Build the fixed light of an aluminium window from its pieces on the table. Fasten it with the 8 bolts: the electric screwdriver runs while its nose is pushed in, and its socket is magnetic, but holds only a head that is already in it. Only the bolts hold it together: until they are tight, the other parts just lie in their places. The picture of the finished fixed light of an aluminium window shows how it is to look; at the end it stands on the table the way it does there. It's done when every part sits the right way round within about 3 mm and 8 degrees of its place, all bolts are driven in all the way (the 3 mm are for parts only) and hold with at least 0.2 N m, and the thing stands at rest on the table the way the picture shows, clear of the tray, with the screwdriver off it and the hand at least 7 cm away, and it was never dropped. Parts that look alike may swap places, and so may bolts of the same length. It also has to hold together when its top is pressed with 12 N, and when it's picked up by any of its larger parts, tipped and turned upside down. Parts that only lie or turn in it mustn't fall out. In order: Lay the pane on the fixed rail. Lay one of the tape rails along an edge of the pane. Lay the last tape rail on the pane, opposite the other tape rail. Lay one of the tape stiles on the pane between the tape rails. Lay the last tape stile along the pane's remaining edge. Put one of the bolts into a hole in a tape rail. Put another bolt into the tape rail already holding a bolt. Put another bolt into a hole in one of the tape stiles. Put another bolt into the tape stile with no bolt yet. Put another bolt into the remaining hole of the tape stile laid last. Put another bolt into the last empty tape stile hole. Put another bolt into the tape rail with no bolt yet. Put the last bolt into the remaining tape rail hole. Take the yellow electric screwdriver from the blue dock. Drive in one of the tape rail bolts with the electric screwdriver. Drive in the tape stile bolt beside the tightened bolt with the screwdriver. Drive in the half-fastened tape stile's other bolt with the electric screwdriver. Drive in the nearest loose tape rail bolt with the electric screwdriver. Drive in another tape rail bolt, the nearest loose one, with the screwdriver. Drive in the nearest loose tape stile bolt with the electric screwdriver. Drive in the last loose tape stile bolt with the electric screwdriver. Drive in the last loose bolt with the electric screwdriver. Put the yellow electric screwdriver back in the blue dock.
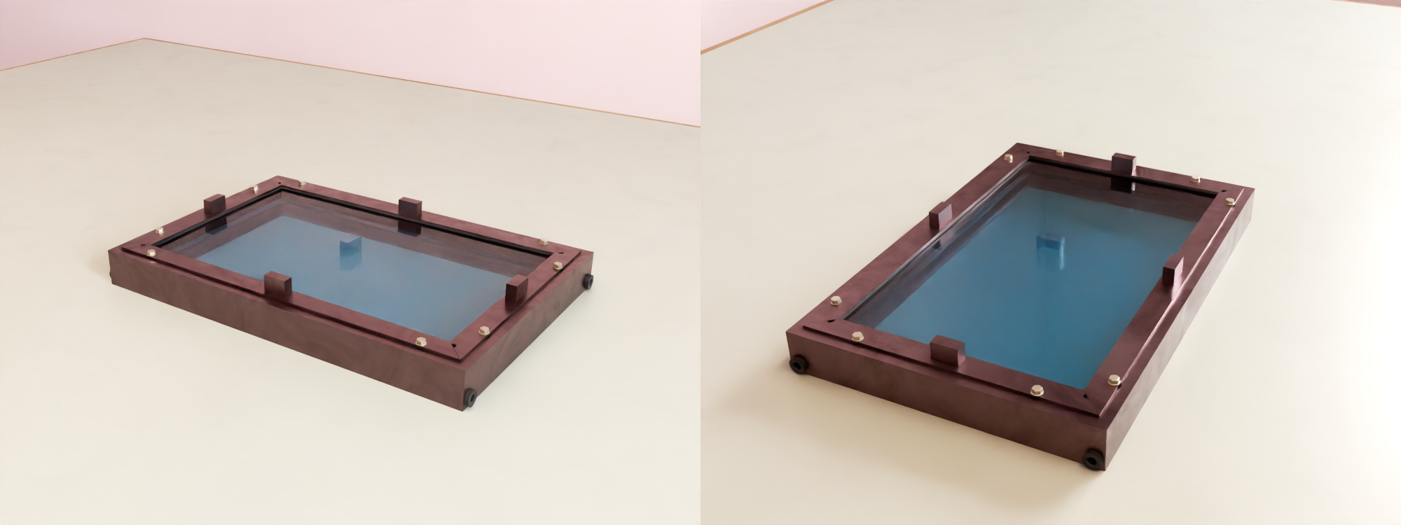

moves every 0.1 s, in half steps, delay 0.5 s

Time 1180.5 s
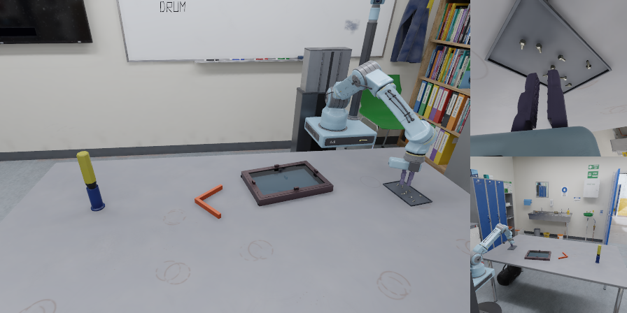C529 R667656478496599483597500476012e637568551

hold
R500500500500500500500
hold
hold
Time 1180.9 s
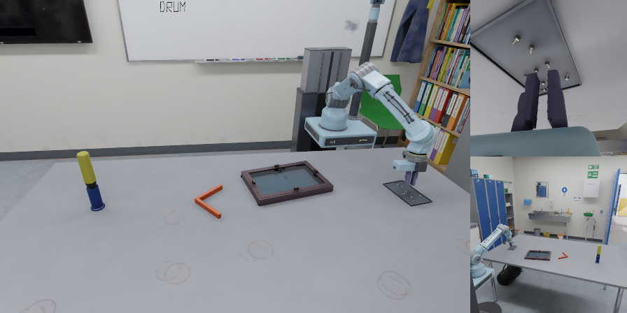C529 R671656478502599483600500508012e635569551

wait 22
R501502502
R501510502500496500500e490508497
R499516503500494500500
R496524501500494500500
R496522501500494500500
R498520501500496500500
R499514498
